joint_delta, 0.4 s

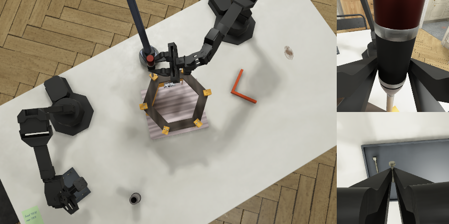R joints -24 13 108 0 58 -122, 411 -625 46, 0 0 -100, -99 -15 0, 2. L joints 63 7 86 70 54 100, 157 -57 341, -41 -86 -31, -90 43 0, 30. Camera 515 -192 1414, -16 10 -98, 50 87 0

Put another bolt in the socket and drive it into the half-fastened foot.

R500500500500500500498 L500500507506498490495
